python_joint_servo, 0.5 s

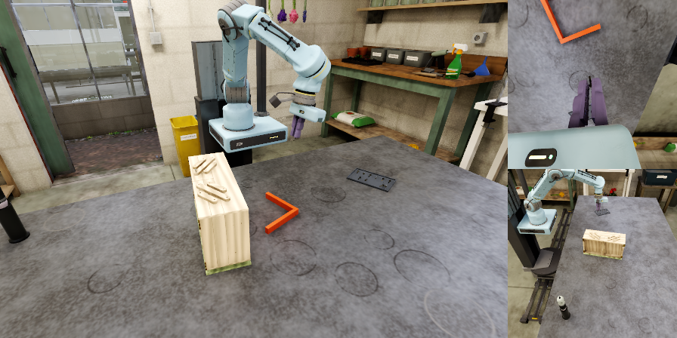R joints 24 40 41 88 -64 81 -96, 616 -26 226, 0 -22 -98, -98 -21 5, 5. Torso joints 488. Base. Camera 1268 -449 521, -81 35 -48, 41 91 -2
arm.servo_j([0.414, 0.704, 0.721, 1.528, -1.123, 1.422, -1.682])
arm.gripper.move(0.005)
torso.move(0.488)
base.move(0.000, 0.000, 0.000)

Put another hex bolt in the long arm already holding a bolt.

arm.servo_j([0.748, 0.764, 0.813, 1.472, -0.915, 1.448, -1.953])
arm.gripper.move(0.000)
torso.move(0.489)
